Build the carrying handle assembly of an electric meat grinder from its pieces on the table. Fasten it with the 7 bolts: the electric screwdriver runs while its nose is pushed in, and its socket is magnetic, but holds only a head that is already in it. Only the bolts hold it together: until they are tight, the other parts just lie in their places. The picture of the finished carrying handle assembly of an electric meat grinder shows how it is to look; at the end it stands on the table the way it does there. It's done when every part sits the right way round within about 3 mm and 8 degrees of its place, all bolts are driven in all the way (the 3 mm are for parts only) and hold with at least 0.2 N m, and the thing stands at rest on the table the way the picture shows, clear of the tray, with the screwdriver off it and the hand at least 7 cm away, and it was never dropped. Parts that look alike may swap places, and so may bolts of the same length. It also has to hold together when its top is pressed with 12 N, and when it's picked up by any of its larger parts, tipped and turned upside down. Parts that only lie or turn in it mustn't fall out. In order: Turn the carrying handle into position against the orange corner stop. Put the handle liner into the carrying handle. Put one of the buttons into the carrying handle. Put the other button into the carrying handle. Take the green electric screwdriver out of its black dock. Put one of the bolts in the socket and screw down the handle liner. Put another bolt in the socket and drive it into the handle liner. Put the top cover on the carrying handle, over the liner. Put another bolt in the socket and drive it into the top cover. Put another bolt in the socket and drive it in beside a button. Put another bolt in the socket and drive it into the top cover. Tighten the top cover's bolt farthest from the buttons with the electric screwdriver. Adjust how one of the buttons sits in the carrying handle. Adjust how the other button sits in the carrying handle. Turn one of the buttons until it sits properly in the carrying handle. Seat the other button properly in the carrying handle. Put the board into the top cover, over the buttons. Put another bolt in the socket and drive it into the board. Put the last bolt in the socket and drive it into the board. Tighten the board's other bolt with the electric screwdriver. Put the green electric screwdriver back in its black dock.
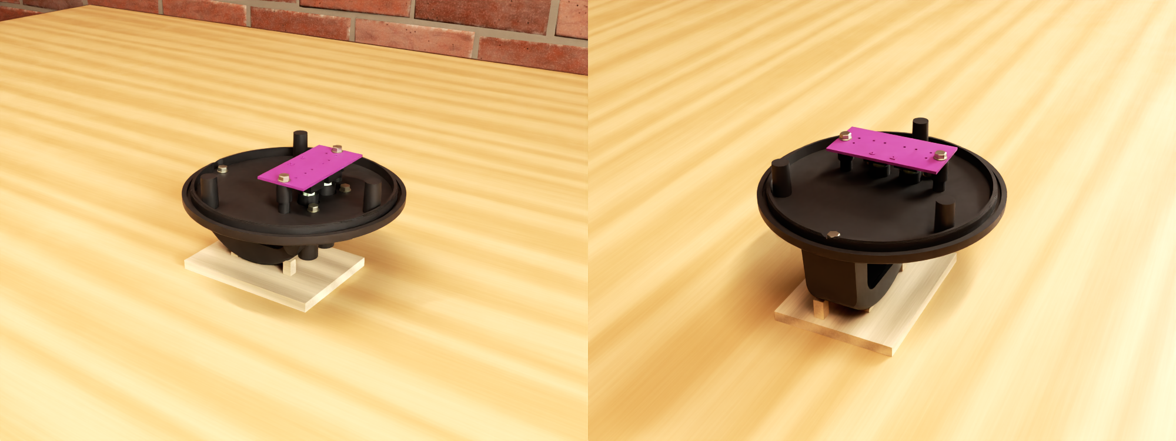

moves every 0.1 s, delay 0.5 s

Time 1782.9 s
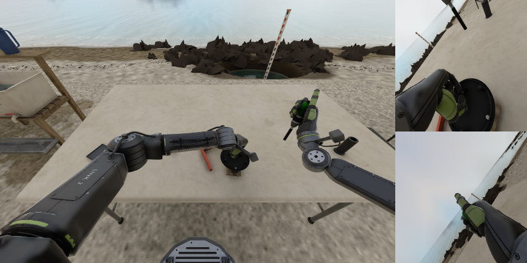C545 R585572363445480581583479551000t568594580i522547583m506536571r488535571l472543574e629575251 L545632346504600505430506429001t517466606i518444609m507455564r490458557l478459552e451579309 E500545

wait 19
L499499498
L498499497
hold
hold
hold
hold
hold
hold
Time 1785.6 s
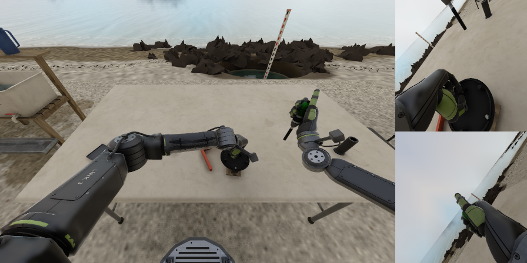C545 R585572363445480581583479551000t568594580i522547583m506536571r488535571l472543574e629575251 L545632346505600505430507429001t517465607i518444609m507455564r490458557l478459552e450579309 E500545

hold
hold
hold
hold
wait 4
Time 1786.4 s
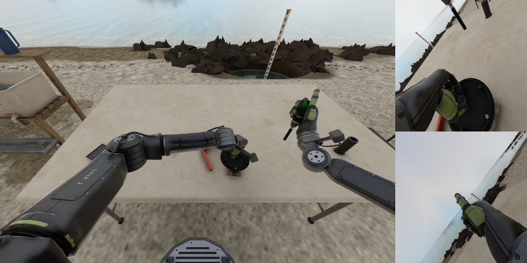C545 R585572363445480581583479551000t568594580i522547583m506536571r488535571l472543574e629575251 L545632345504600505430506429001t517465607i518444609m507455564r490458557l478459552e450579309 E500545

hold
hold
Li501504498
hold
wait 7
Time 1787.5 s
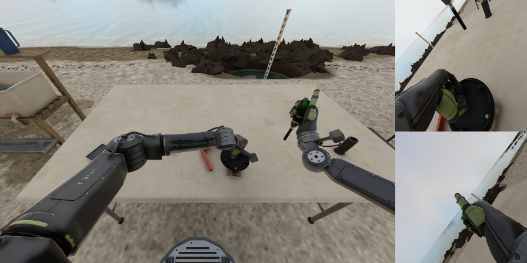C545 R585572363445480581583479551000t568594580i522547583m506536571r488535571l472543574e629575251 L545632345504600505430506429001t517465607i519444609m507455564r490458557l478459552e450579309 E500545

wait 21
L499498500
L500498500
hold
L500499500
hold
hold
hold
hold
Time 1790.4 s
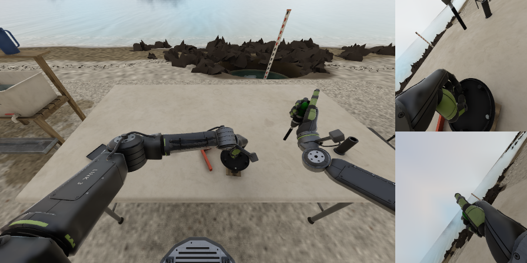C545 R585572363445480581583479551000t568594580i522547583m506536571r488535571l472543574e629575251 L545632346504600505430506429001t517465606i519444609m507455564r490458557l478459552e451579309 E500545

hold
hold
hold
hold
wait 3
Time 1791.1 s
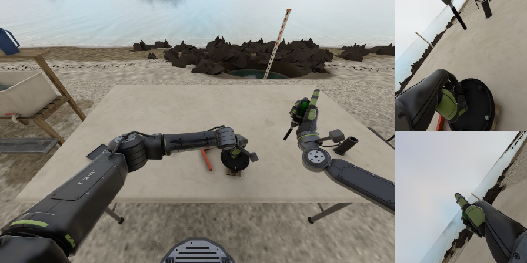C545 R585572363445480581583479551000t568594580i522547583m506536571r488535571l472543574e629575251 L545632346504600505430506429001t517465606i519444609m507455564r490458557l478459552e451579309 E500545

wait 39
L499498499500501499500
L499498499500502499500
L499499499500503500500
L499499499500503500500
L499499499500503500500
L499499499500503500500
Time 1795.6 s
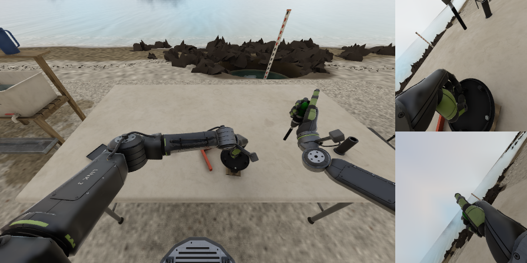C545 R585572363445480581583479551000t568594580i522547583m506536571r488535571l472543574e629575251 L545632346505600505430507429001t517465606i519444609m507455564r490458557l478459552e451579309 E500545

hold
L499498499500502500500
L499498499500503500500
L499498500500503500500
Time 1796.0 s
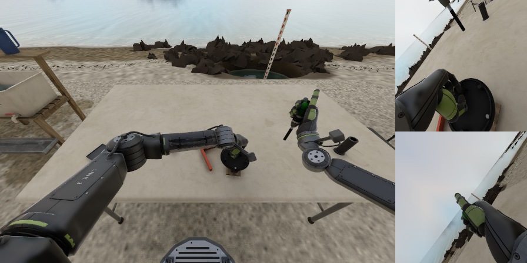C545 R585572363445480581583479551000t568594580i522547583m506536571r488535571l472543574e629575251 L545632346505600504427507432001t517465606i519444609m507455564r490458557l478459552e450579309 E500545

L499499500500502500500
L499499499
Li501505497
hold
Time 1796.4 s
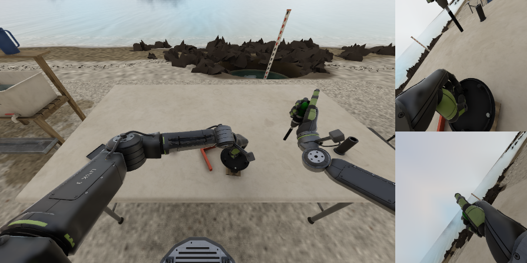C545 R585572363445480581583479551000t568594580i522547583m506536571r488535571l472543574e629575251 L545632346505600504424506435001t517465606i519444609m507455564r490458557l478459552e450578309 E500545

hold
hold
hold
hold
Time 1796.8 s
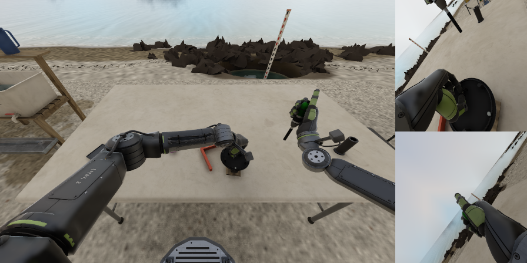C545 R585572363445480581583479551000t568594580i522547583m506536571r488535571l472543574e629575251 L545632346505600504423506437001t517465606i519444609m507455564r490458557l478459552e450578309 E500545

hold
hold
hold
Lt501496498
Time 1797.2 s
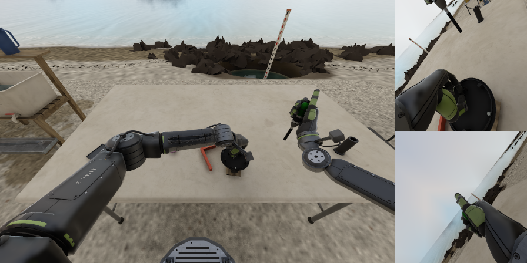C545 R585572363445480581583479551000t568594580i522547583m506536571r488535571l472543574e629575251 L545632346505600504423506437001t518465606i519444609m507455564r490458557l478459552e450578309 E500545

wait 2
Li500504497
hold
Lt501495498
Li501504498
hold
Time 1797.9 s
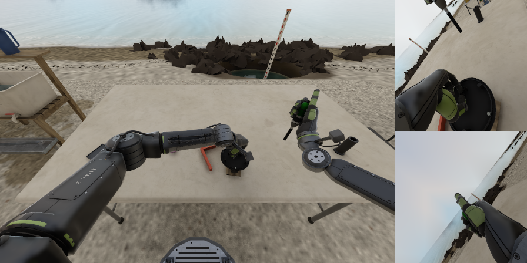C545 R585572363445480581583479551000t568594580i522547583m506536571r488535571l472543574e629575251 L545632346505600504423506437001t518465607i519444609m507455564r490458557l478459552e450578309 E500545

hold
hold
hold
hold
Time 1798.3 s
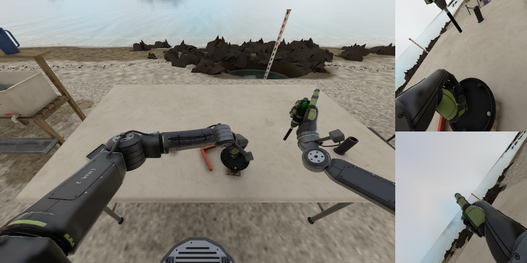C545 R585572363445480581583479551000t568594580i522547583m506536571r488535571l472543574e629575251 L545632346505600504423506437001t518465607i519444608m507455564r490458557l478459552e450578309 E500545

hold
hold
hold
hold
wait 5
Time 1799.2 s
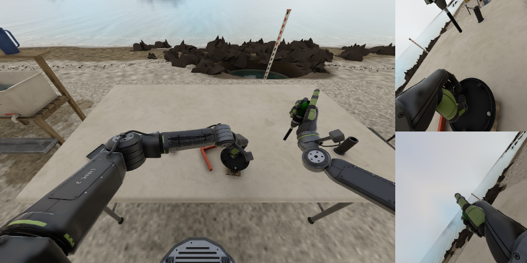C545 R585572363445480581583479551000t568594580i522547583m506536571r488535571l472543574e629575251 L545632346505600504423506437001t518465607i519444608m507455564r490458557l478459552e450578309 E500545

hold
hold
hold
hold
hold
Lt500495498
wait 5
L498499498
hold
L498499498
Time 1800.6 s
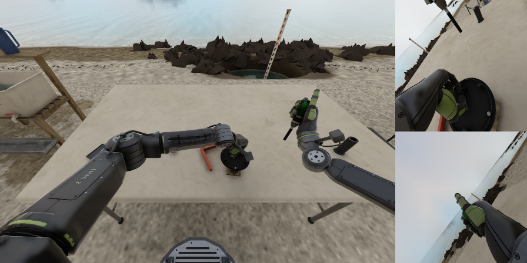C545 R585572363445480581583479551000t568594580i522547583m506536571r488535571l472543574e629575251 L545632346505600504423506437001t518465607i519444609m507455564r490458557l478459552e450578309 E500545

L498499498
hold
hold
hold
hold
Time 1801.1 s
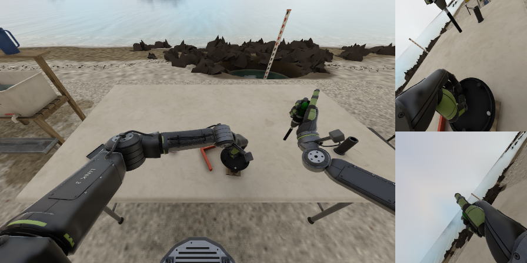C545 R585572363445480581583479551000t568594580i522547583m506536571r488535571l472543574e629575251 L545632346505600504423506437000t518465607i519444609m507455564r490458557l478459552e449578309 E500545

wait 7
Lt501495497
hold
hold
hold
hold
hold
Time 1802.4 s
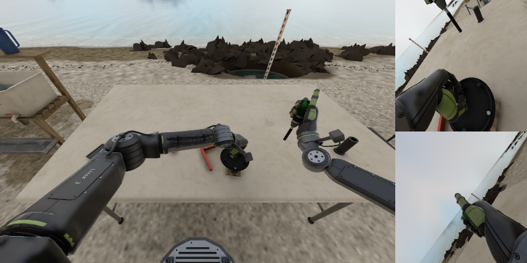C545 R585572363445480581583479551000t568594580i522547583m506536571r488535571l472543574e629575251 L545632346505600504423506437000t518465607i519444609m507455564r490458557l478459552e449578309 E500545

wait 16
Lt500495497
hold
hold
hold
hold
hold
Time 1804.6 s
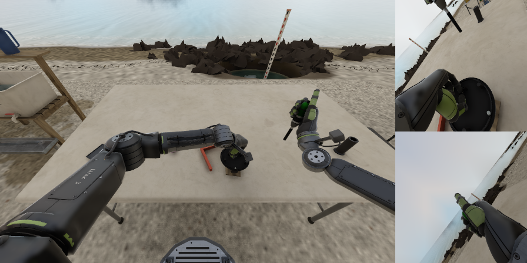C545 R585572363445480581583479551000t568594580i522547583m506536571r488535571l472543574e629575251 L545632346505600504423506437000t518465607i519444609m507455564r490458557l478459552e449578309 E500545

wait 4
L500499500
hold
hold
L500498499
hold
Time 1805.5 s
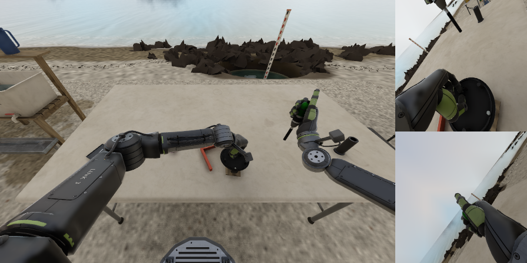C545 R585572363445480581583479551000t568594580i522547583m506536571r488535571l472543574e629575251 L545632346505600504423506437000t518465607i519444609m507455564r490458557l478459552e449578309 E500545

hold
hold
hold
hold
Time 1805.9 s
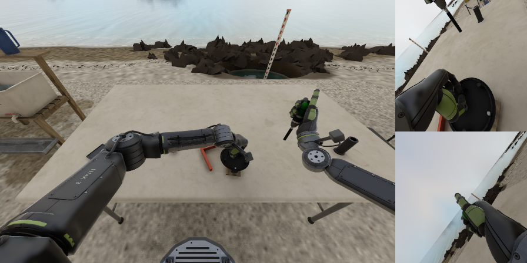C545 R585572363445480581583479551000t568594580i522547583m506536571r488535571l472543574e629575251 L545632346505600504423506437000t517465606i519444609m507455564r490458557l478459552e450578309 E500545

hold
hold
hold
hold
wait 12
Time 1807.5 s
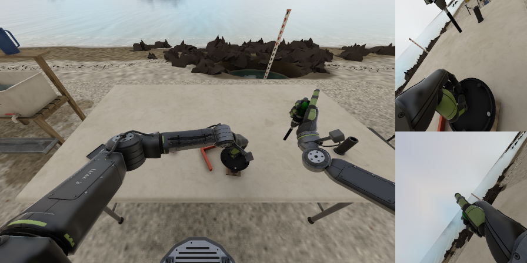C545 R585572363445480581583479551000t568594580i522547583m506536571r488535571l472543574e629575251 L545632346505600504423506437000t517465606i519444609m507455564r490458557l478459552e450578309 E500545

hold
hold
hold
hold
hold
hold
hold
hold
hold
hold
hold
Lt501496498
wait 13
L499500499
L499501499
hold
L500500500
L500500500
L499501499
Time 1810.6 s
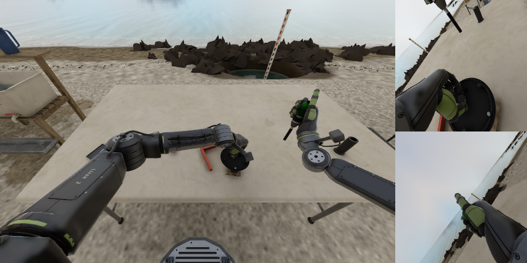C545 R585572363445480581583479551000t568594580i522547583m506536571r488535571l472543574e629575251 L545632346505600504423506437000t518465606i519444609m507455564r490458557l478459552e450578309 E500545

hold
L499500499
hold
hold
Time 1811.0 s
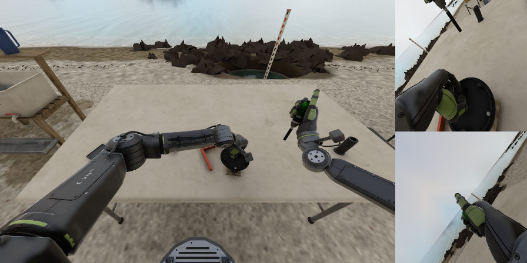C545 R585572363445480581583479551000t568594580i522547583m506536571r488535571l472543574e629575251 L545632346505600504423506437000t518465606i519444609m507455564r490458557l478459552e450579309 E500545

L499499498
hold
L499499499
hold
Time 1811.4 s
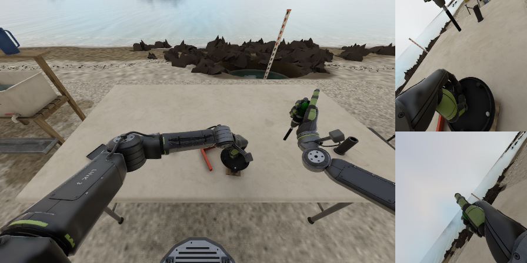C545 R585572363445480581583479551000t568594580i522547583m506536571r488535571l472543574e629575251 L545633346505600504423506437000t518465606i519444609m507455564r490458557l478459552e450579309 E500545

hold
hold
hold
hold
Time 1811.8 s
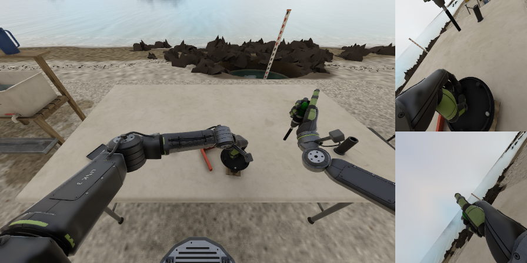C545 R585572363445480581583479551000t568594580i522547583m506536571r488535571l472543574e629575251 L545633346505600504423506437000t518465606i519444609m507455564r490458557l478459552e450579309 E500545

hold
hold
hold
hold
hold
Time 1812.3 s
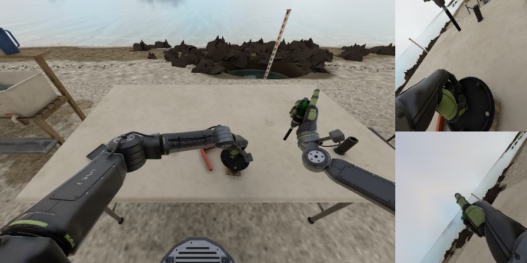C545 R585572363445480581583479551000t568594580i522547583m506536571r488535571l472543574e629575251 L545633346505600504423506437000t518465606i519444609m507455564r490458557l478459552e450579309 E500545

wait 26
L499499499
hold
L499500499
hold
hold
hold
hold
hold
hold
hold
